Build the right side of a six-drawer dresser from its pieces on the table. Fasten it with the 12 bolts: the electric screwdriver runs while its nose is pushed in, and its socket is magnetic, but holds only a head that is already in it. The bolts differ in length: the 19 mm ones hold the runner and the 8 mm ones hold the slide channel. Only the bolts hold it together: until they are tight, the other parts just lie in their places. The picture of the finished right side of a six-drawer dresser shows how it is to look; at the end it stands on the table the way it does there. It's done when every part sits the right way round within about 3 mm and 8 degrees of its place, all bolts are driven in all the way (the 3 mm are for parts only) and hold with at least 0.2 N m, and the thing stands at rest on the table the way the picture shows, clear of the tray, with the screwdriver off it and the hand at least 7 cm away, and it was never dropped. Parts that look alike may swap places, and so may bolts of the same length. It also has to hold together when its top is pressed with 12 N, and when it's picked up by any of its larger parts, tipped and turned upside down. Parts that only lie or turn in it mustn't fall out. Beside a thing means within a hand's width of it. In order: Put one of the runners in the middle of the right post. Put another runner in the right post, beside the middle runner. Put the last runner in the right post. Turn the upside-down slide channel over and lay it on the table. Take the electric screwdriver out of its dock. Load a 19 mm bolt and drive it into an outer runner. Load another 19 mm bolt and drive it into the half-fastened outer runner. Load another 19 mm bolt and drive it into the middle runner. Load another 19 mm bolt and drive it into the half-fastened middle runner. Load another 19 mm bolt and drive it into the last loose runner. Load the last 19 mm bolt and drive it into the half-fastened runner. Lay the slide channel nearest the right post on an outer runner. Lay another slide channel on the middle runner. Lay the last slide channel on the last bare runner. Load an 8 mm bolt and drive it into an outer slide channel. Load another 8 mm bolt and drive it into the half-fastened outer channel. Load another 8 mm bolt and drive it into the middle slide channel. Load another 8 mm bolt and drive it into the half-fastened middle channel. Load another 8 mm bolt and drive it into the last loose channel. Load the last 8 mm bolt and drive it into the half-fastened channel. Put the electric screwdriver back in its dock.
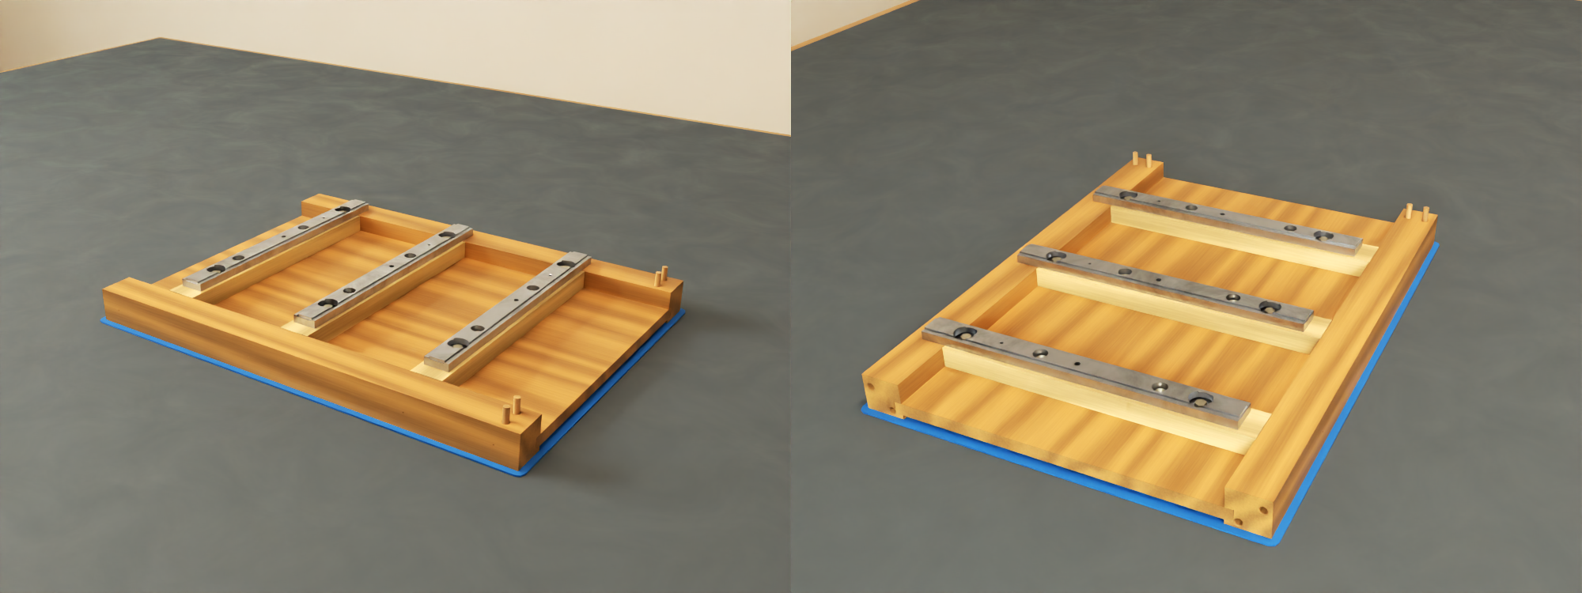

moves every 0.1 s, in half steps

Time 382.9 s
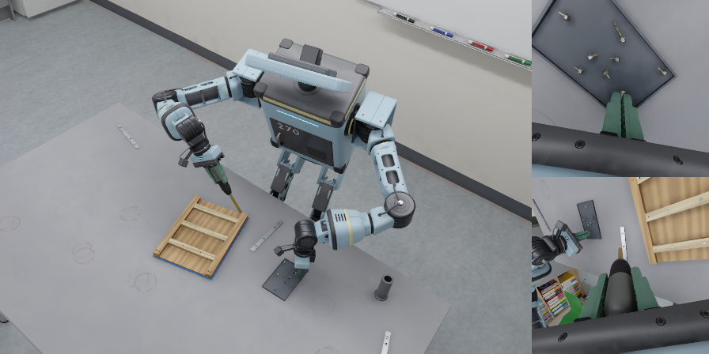C545 R483804547551582473428557540031e426786628 L554865500500600500504500600002e628791513

hold
hold
L500494500
L500484500
L496468501502502502500
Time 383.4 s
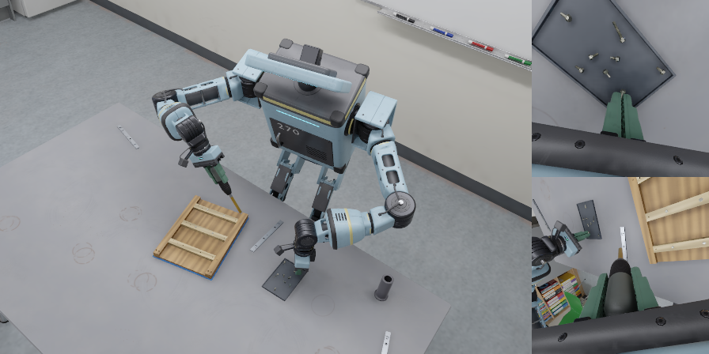C545 R483804547551582473428557540031e426786628 L554864500500600500504500600002e628791513

L491456507503504506500
L473456521506508513500
L453464537511512522500
L433472550514518530500
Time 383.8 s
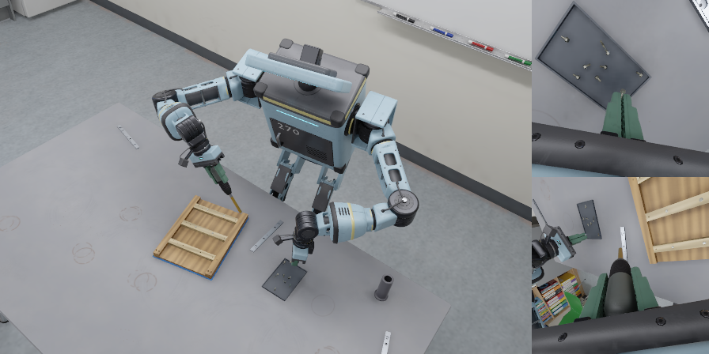C545 R483804547551582473428557539031e426786628 L548855504490599505510496599002e629789513

L420478561515522538500
L414480564515522542500e490520503
L413480566515522542500
R502502500 L413478566513522544500
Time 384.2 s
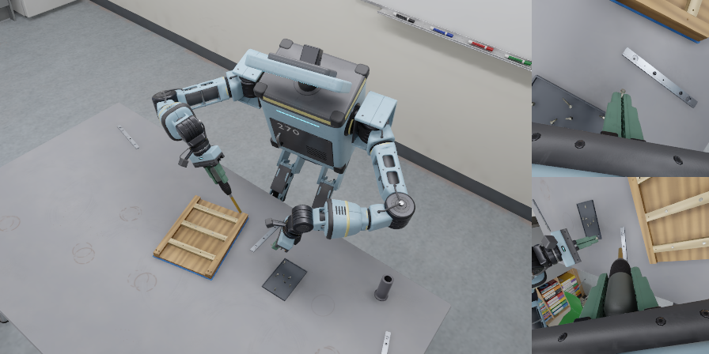C545 R483804547551582473428557540031e426786628 L530850518464591520529490595002e626793514

R504508499 L416480564510520546500
R509516495 L418480560509518545500
R511518495 L425480555507516541500
R509516495 L443484541506512533500
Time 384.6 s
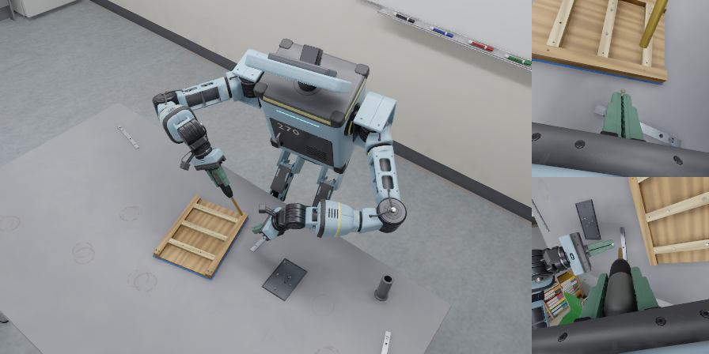C545 R485808546551582473428557539031e426788628 L512845531441574533544496590002e622802516

R504514497 L462490528503508523500
R502508498 L482494516503504512500
hold
L500500500
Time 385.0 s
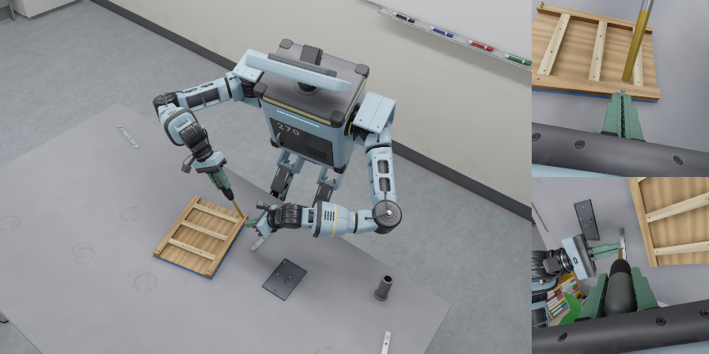C545 R486810546551582473428557540031e427789627 L507844535434566536548500588002e620806517

hold
hold
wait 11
R504502499
R509510495
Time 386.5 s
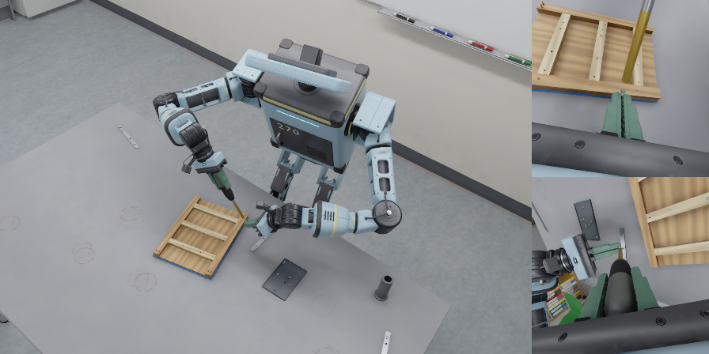C545 R486810546551582473428557540031e427789627 L507844535434566536548499588002e620806517

R509512495
R504506497
hold
R502500500
hold
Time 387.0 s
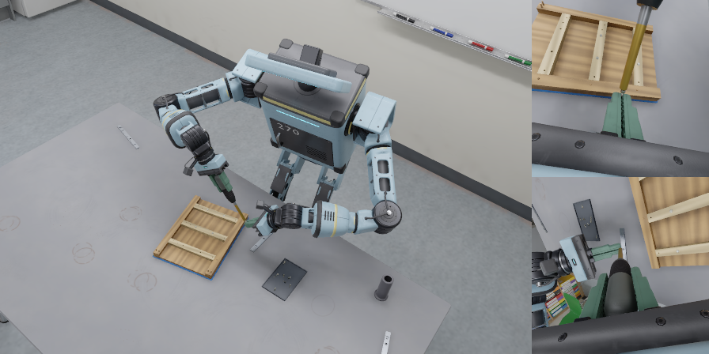C545 R487812545551582473428557540031e427790626 L507844535434566536548499588002e620806517

R502502500
hold
R502500498
R502500498498496502500
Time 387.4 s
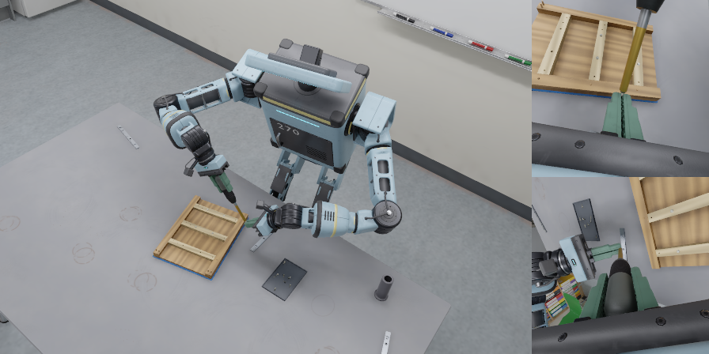C545 R488812545551582473428557539031e428790626 L507844535434566536548499588002e620806517

R500502498494490503500
R500500498489484505500
R502498498485478508500
R504498500481470510500
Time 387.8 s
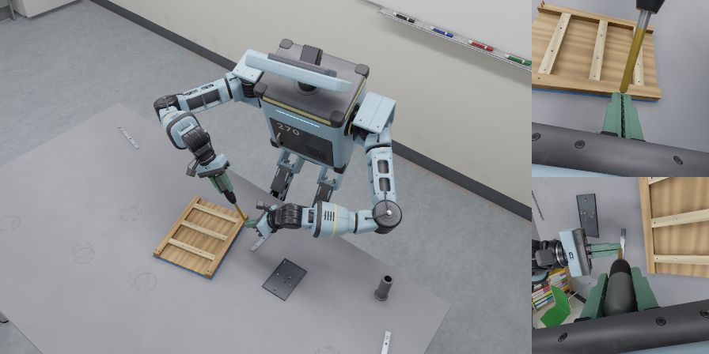C545 R488812545550582473420556523031e428790625 L507844535434566536548499588001e620806517

R504498502476466511500 L500498502
R501500504474462511500
R498500502474458513500e499498506
R496502500472456513500
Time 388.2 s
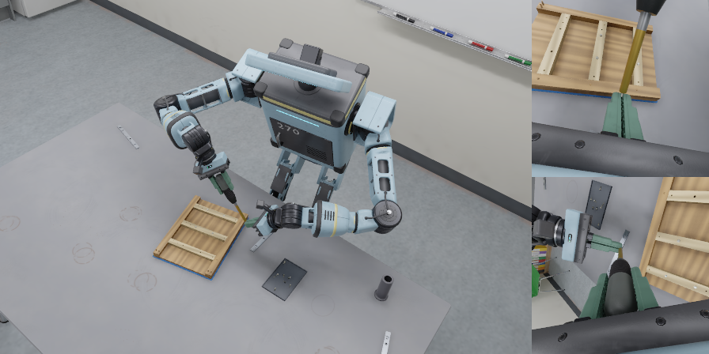C545 R488812545551582472414549487031e428791626 L507844535434566536548500588001e620805517

R496502500472454515500
R498502498472452517500
R500498496470450518500
R502498496468448518500
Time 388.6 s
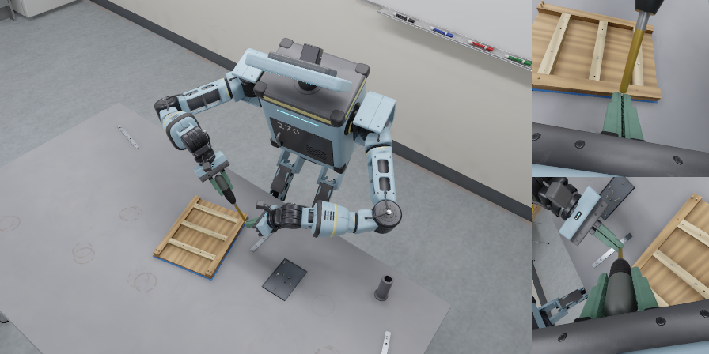C545 R488813545551582474422531446031e428792626 L507844535434566536548499588001e620805518

R504496499466448518500
R504498500466448518500
R504498502466446518500
R502500502464446518500
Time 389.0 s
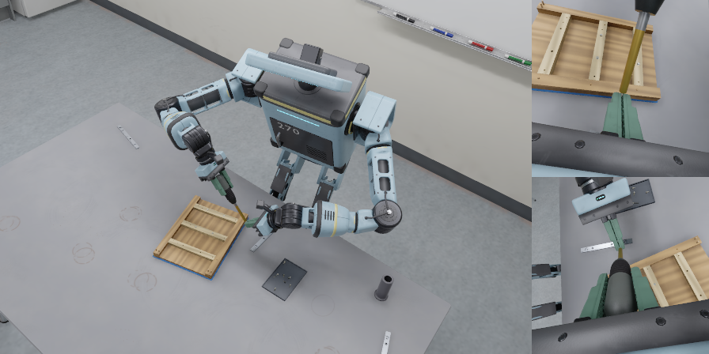C545 R488813545551582473445507417031e429792625 L507844535434566536548499588001e620805518

R500500500464444518500
R500500498466444518500
R500500498466446518500
R502500500472458513500
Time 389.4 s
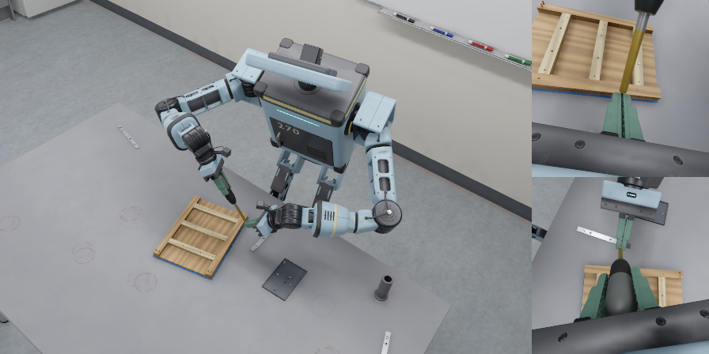C545 R488813545551582473489475404031e429793625 L507844535434566536548499588001e620805518

R500500500487480506500
hold
hold
hold
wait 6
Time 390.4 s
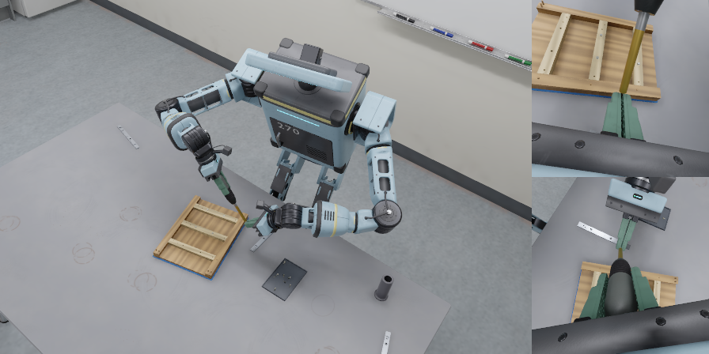C545 R488813545551582473494472404031e429794625 L507844535434566536548499588002e620805518

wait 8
L500498500500500502515
L500500500500500502510
hold
L500502500
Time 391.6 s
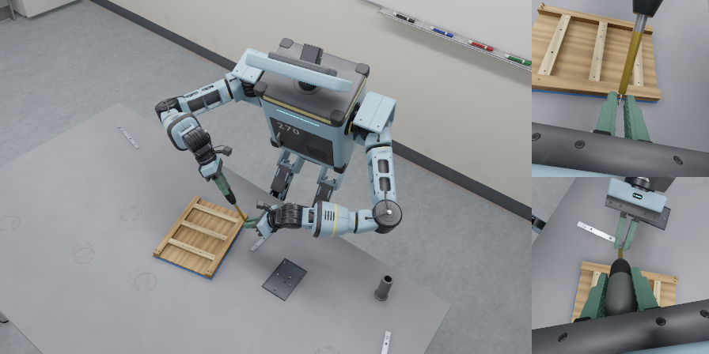C545 R488813545551582473494472404031e429794625 L507844535434566536548500588012e620805518

hold
R500494500 L502502500
R498490502 L502504498
R492486503 L504508497498502500500
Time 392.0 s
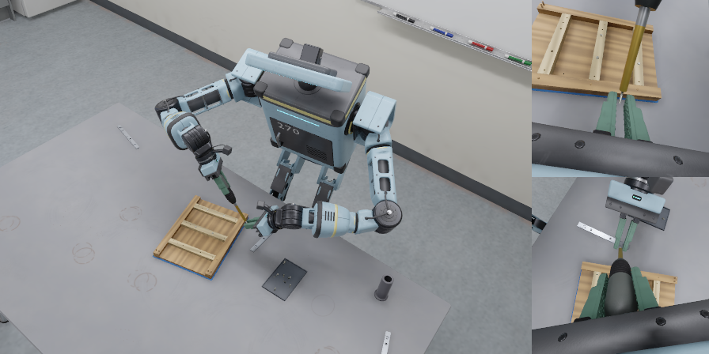C545 R488812545551582473494472404031e429793625 L507845535434566536548500588012e621806518

R483480504502504498500 L509512493496504500500
R476482499512516499500 L514514486486512500500
R469488490524532501500 L519514474474524501500
R462494479532548500500e501470476 L525514461462536499500
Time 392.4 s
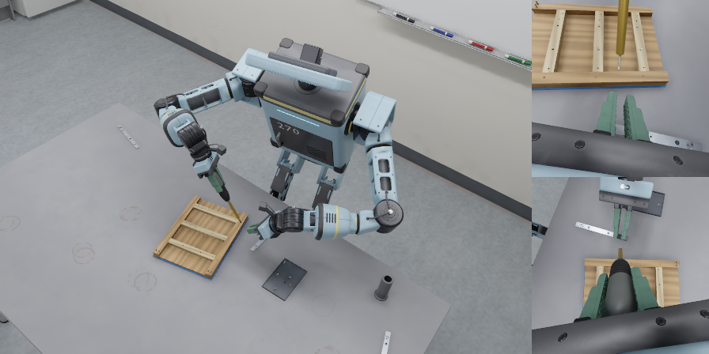C545 R482809544546585475477485404031e428790624 L511848530438571535559513579012e621805518

R457498471538560501500 L530516453452546500500e496472485
R454504466540566501500 L532516452450554500500
R454506466538570503500 L532514450452558498500
R454508466535572506500 L532514450454562496500
